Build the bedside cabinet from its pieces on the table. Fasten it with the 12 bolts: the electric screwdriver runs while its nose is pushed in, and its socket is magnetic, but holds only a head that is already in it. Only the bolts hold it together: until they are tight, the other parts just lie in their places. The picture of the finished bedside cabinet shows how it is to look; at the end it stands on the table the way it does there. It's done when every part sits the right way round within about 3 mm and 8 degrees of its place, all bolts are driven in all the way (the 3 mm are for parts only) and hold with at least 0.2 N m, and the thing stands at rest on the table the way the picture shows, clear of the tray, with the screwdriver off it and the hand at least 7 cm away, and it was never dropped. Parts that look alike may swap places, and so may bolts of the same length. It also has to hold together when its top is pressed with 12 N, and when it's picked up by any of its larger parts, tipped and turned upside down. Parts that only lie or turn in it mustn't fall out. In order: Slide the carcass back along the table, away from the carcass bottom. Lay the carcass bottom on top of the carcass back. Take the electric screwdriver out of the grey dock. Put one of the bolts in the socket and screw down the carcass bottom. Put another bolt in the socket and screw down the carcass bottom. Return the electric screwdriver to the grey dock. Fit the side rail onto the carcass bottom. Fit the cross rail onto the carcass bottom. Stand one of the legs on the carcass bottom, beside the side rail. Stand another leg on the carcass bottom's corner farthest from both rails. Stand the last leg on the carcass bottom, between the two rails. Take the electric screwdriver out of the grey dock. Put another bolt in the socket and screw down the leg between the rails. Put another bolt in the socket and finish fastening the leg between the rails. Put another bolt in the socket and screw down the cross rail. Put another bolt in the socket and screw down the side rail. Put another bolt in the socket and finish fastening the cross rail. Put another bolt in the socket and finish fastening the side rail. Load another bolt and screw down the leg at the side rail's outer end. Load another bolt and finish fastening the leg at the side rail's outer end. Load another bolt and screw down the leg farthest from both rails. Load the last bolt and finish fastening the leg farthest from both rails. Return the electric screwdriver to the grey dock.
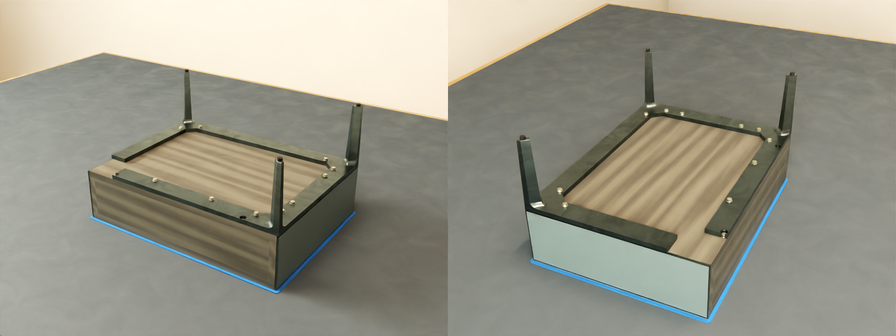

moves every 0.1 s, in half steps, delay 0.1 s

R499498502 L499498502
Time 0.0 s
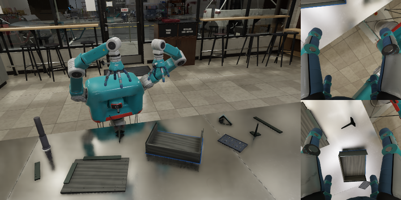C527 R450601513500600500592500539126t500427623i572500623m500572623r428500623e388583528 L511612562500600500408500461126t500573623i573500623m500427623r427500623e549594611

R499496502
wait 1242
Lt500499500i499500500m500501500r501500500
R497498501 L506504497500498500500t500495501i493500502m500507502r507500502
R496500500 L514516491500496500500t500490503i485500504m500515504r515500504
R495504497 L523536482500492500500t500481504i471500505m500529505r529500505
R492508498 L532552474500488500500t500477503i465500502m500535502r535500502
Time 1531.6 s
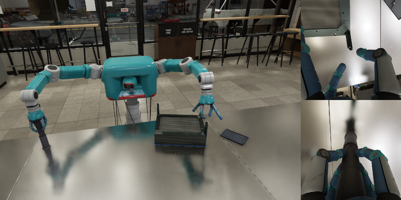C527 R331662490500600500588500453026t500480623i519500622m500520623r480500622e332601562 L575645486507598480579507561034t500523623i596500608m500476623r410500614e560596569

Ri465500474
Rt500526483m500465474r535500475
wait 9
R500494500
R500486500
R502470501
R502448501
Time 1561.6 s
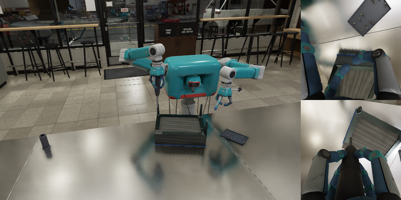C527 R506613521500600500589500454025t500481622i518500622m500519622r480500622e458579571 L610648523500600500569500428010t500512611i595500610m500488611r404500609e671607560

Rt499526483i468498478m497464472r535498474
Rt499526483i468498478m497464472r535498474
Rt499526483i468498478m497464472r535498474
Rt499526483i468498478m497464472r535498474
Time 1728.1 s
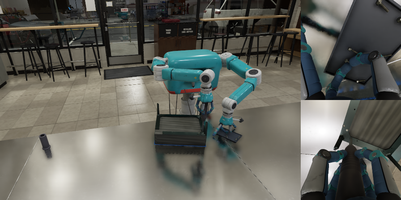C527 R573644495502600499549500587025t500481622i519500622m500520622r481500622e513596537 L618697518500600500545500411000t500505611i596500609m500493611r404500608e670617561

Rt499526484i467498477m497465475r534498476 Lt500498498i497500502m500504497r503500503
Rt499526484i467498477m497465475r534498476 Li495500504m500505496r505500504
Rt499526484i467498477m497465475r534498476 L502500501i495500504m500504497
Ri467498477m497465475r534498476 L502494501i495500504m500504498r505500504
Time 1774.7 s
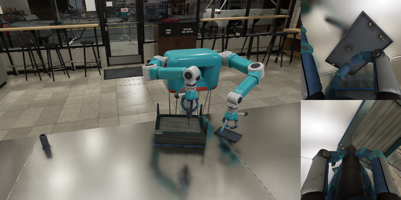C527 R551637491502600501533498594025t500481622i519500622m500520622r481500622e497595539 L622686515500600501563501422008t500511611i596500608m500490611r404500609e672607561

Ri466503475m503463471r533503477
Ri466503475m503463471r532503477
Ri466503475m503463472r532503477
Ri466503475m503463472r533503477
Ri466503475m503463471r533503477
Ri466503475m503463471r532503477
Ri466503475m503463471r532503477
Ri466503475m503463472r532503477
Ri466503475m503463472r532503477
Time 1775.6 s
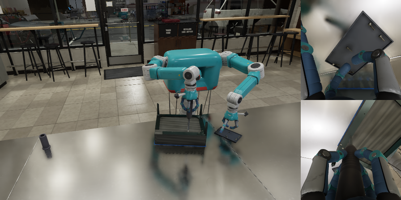C527 R551637491502600501533498594025t500481622i519500622m500520622r481500622e497595539 L622686515500600501563501422008t500511611i596500608m500490611r404500609e672607561

Ri466503475m503463471r532503477
Ri466503475m503463471r532503477
Ri466503475m503463471r532503477
Ri466503475m503463472r532503477
R498498504i466503475m503463472r532503477
R498502504i466503475m503463471r532503477
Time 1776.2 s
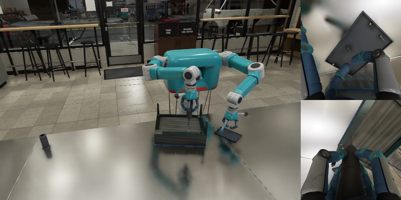C527 R551637491502600501533498594025t500481622i519500622m500520622r481500622e497595539 L622686515500600501563501422008t500511611i596500608m500490611r404500609e672607561

R499502502i466503475m503463471r532503477
Ri466503475m503463472r532503478
R501498503i466503475m503463472r532503477
R499500502i466503475m503463472r532503478
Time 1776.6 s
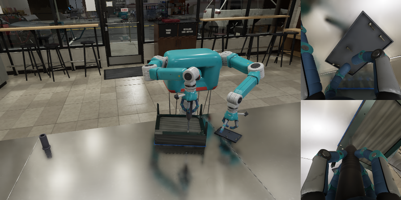C527 R551638491502600501533498594025t500481622i519500622m500520622r481500622e497596539 L622686515500600501563501422008t500511611i596500608m500490611r404500609e672607561

R499500502i466503475m503463471r532503477
R499500502i466503475m503463471r532503477
R501500503i466503475m503463472r532503478
R501502503i466503475m503463472r532503478
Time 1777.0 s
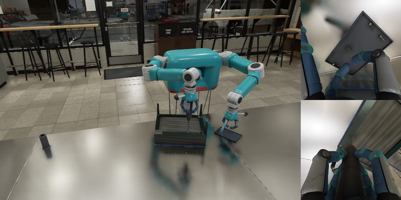C527 R551639491502600502533498594025t500481622i519500622m500520622r481500622e496596539 L622686515500600501563501422008t500511611i596500608m500490611r404500609e672607561

R501502503i466503475m503463472r532503478
R499502502i466503475m503463472r532503478
R499502502i466503475m503463472r532503478
R498502504i466503475m503463472r532503478
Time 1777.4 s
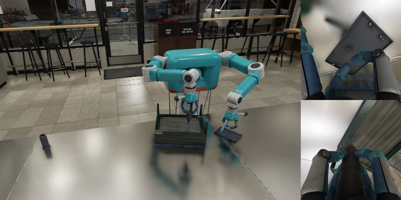C527 R551641491502600501533498594025t500481622i519500622m500520622r481500622e496597539 L622686515500600501563501422008t500511611i596500608m500490611r404500609e672607561

Ri466503475m503464472r532503477
R499496502i466503475m503463472r532503478
Ri466503475m503463472r532503478
Ri466503475m503463472r532503478
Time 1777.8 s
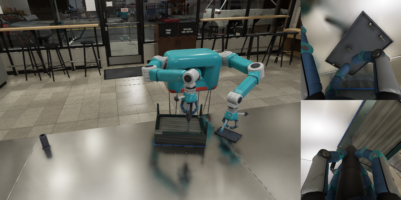C527 R551641491502600501533498594025t500481622i518500622m500520622r481500622e496597539 L622686515500600501563501422008t500511611i596500608m500490611r404500609e672607561

Ri466503475m503463472r532503478
Ri466503475m503463472r532503478
Ri466503475m503463472r532503478
Ri466503475m503463472r532503478
Ri466503475m503463472r532503478
Ri466503475m503463472r532503478
Ri466503475m503463472r532503478
Ri466503475m503463472r532503478
R501500503i466503475m503463472r532503478
R501506503i466503475m503463472r532503478
R499510502i466503475m503463472r532503478
Ri466503475m503463472r532503478
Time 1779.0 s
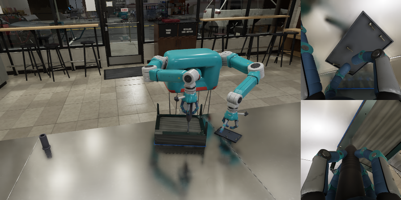C527 R551641491502600501533498594025t500481622i519500622m500520622r481500622e496598539 L622686515500600501563500422008t500511611i596500608m500490611r404500609e672607561

R499506502t501525485i466503475m503464473r532503478
Rt501525485i466503475m503464473r532503478
Ri466503475m503463472r532503478
Ri466503475m503463472r532503478
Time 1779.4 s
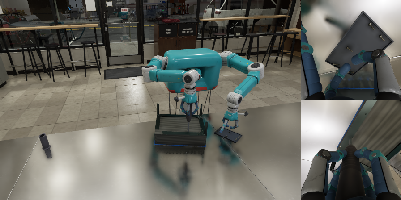C527 R551642491502600501533498594025t500481622i518500622m500520622r481500622e496598539 L622686515500600501563500422008t500511611i596500608m500490611r404500609e672607561

R499506502i466503475m503463472r532503478e501522498
R499510502i466503475m503464472r532503477
Ri466503475m503464473r532503478
R499508502i466503475m503464473r532503478
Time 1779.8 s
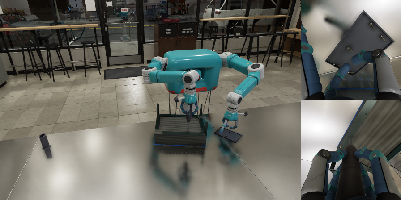C527 R551642491502600501533498594025t500481622i518500622m500520622r481500622e496600538 L622686515500600501562501422008t500511611i596500608m500490611r404500609e672607561

R501510503i466503475m503464473r532503478
Ri466503475m503464472r532503478
R499512502i466503475m503463472r532503478
Ri466503475m503464473r532503478
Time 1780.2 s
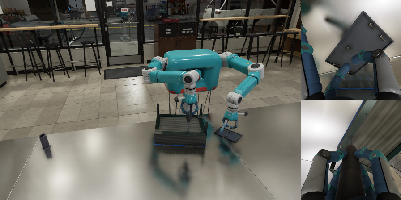C527 R551642491502600501533499594025t500481622i519500622m500520622r481500622e496601538 L622686515500600501563500422008t500511611i596500608m500490611r404500609e672607561

Ri466503475m503464473r532503478
Ri466503475m503464473r532503478
Ri466503475m503464473r532503478
R499512502i466503475m503464473r532503478
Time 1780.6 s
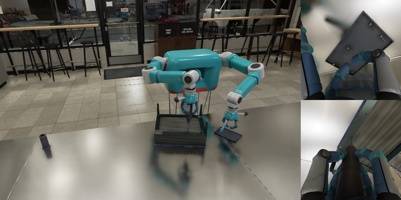C527 R551643491502600501533499594025t500481622i518500622m500520622r481500622e496601538 L622686515500600501563500422008t500511611i596500608m500490611r404500609e672607561

Ri466503475m503464473r532503478
Ri466503475m503464473r532503478
Ri466503475m503464473r532503478
R499512502i466503475m503464473r532503478
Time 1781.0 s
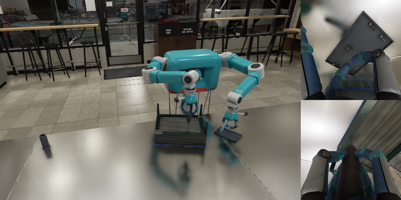C527 R551643491502600501533499594025t500481622i519500622m500520622r481500622e496601538 L622686515500600501563500422008t500511611i596500608m500490611r404500609e672607561

Ri466503475m503464473r532503478
Ri466503475m503464473r532503478
R500512500i466503475m503464473r532503478
Ri466503475m503464473r532503478
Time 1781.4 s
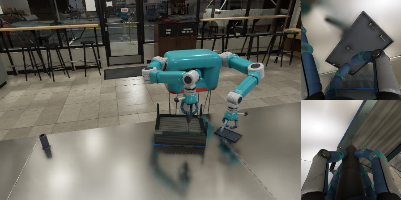C527 R551643491502600501533499594025t500481622i519500622m500520622r481500622e496601538 L622686515500600501563500422008t500511611i596500608m500490611r404500609e672607561

R499512502i466503475m503464473r532503478
Ri466503475m503464473r532503478
Ri466503475m503464473r532503478
Ri466503475m503464473r532503478
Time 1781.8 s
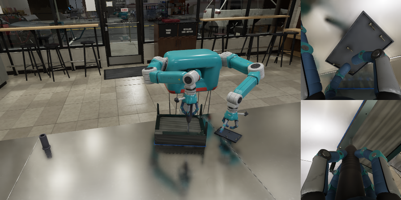C527 R551643491501600501533499594025t500481622i519500622m500520622r481500622e496601538 L622686515500600501563500422008t500511611i596500608m500490611r404500609e672607561

Ri466503475m503464473r532503478
R499512502i466503475m503464473r532503478
Ri466503475m503464473r532503478
Ri466503475m503464473r532503478
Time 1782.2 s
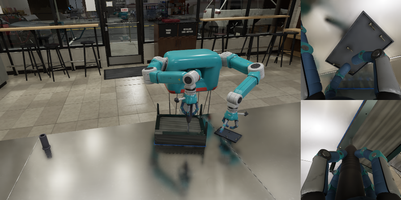C527 R551643491501600501533499594025t500481622i519500622m500520622r481500622e496601538 L622686515500600501563500422008t500511611i596500608m500490611r404500609e672607561

R497512501i466503475m503464473r532503478
Ri466503475m503464473r532503478
R499512502i466503475m503464473r532503478
Ri466503475m503464473r532503478
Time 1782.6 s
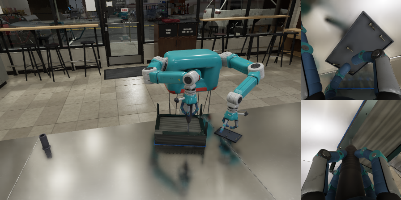C527 R551643491502600501533499594025t500481622i519500622m500520622r481500622e496601538 L622686515500600501563500422008t500511611i596500608m500490611r404500609e672607561

R499512502i466503475m503464473r532503478
Ri466503475m503464473r532503478
R499514502i466503475m503464473r532503478
Ri466503475m503464473r532503478
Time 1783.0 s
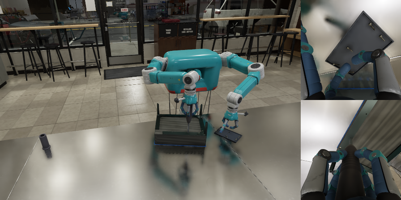C527 R551643491502600501533499594025t500481622i519500622m500520622r481500622e496601538 L622686515500600501563500422008t500511611i596500608m500490611r404500609e672607561

Ri465503475m503464473r532503478
Ri465503475m503464473r532503478
Ri466503475m503464473r532503478
Ri466503475m503464473r532503478
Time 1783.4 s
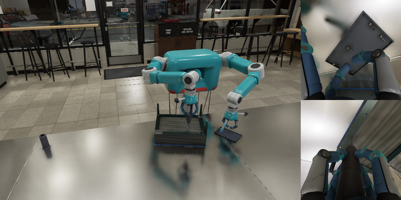C527 R551644491502600501533499595025t500481622i519500622m500520622r481500622e496601538 L622686515500600501563500422008t500511611i596500608m500490611r404500609e672607561

Ri465503475m503464474r532503478
Ri465503475m503464474r532503478
Ri466503475m503464473r532503478
Ri466503475m503464473r532503478
Ri466503475m503464473r532503478
Ri465503475m503464474r532503478
Ri465503475m503464474r532503478
Ri466503475m503464473r532503478
Ri466503475m503464473r532503478
Ri466503475m503464473r532503478
Ri465503475m503464474r532503478
Ri465503475m503464474r532503478
Ri466503475m503464473r532503478
Ri466503475m503464473r532503478
Ri466503475m503464473r532503478
Ri465503475m503464474r532503478
Ri465503475m503464474r532503478
Ri466503475m503464473r532503478
Ri466503475m503464473r532503478
Ri466503475m503464473r532503478
Ri465503475m503464474r532503478
Ri465503475m503464474r532503478
Ri466503475m503464473r532503478
Ri466503475m503464473r532503478
Ri466503475m503464473r532503478
Ri465503475m503464474r532503478
Ri465503475m503464474r532503478
Ri466503475m503464473r532503478
Ri466503475m503464473r532503478
Ri466503475m503464473r532503478
Ri465503475m503464474r532503478
Ri465503475m503464474r532503478
Rt501525484i466503475m503464473r532503478
Rt501525484i466503475m503464473r532503478
Ri466503475m503464473r532503478
Rt501525485i465503475m503464474r532503478
Rt501525485i465503475m503464474r532503478 L500498500
Rt501525485i466503475m503464474r532503478 L500504500
Ri466503475m503464473r532503478 L502512501500502500500
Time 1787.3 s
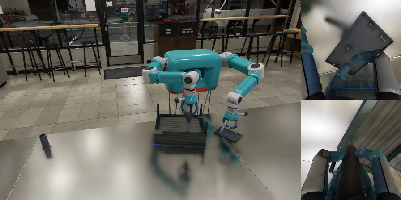C527 R551644491502600501533499594025t500481622i519500622m500520622r481500622e496601538 L622686515500600501563500422008t500511611i596500608m500490611r404500609e672608561

Ri466503475m503464473r532503478 L502522501
Ri465503475m503464474r532504478 L502528501500502500500
Ri465503475m503464474r532504478 L500534500500504500500
Ri466503475m503464473r532504478 L498532499
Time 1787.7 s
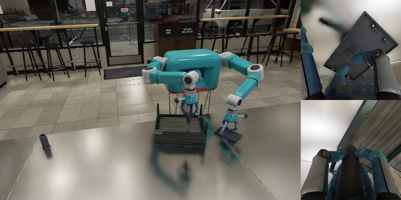C527 R551644491502600501533499594025t500481622i519500622m500520622r481500622e496601538 L623692515500600501561501421008t500511611i596500608m500490611r404500609e671612561

Ri466503475m503464473r532504478 L498524499
Ri466503475m503464473r532504478 L500516500
Ri465503475m503464474r532504478 L499510502
Ri465503475m503464474r532504478 L497504501
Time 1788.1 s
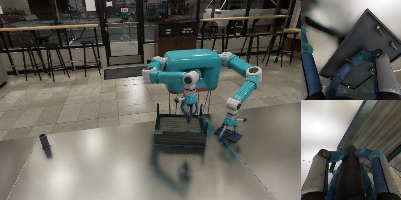C527 R551644491502600501533499594025t500481622i519500622m500520622r481500622e496601538 L623697515500600501561501420008t500511611i596500608m500490611r404500609e670614561

Rt501525484i466503475m503464473r532504478 Lm500499501
Rt501525484i466503475m503464473r532504478 L499502502t500500501
Ri465503475m503464474r532504478
Rt501525485i465503475m503464474r532504478
Ri466503475m503464473r532504478
Ri466503475m503464473r532504478 Lt500501502m500498502
Ri466503475m503464473r532504478
Ri465503475m503464474r532504478
Ri465503475m503464474r532504478 Lt500501502m500497502
Rt501525484i466503475m503464473r532504478
Rt501525484i466503475m503464473r532504478
Rt501525485i466503475m503464474r532504478
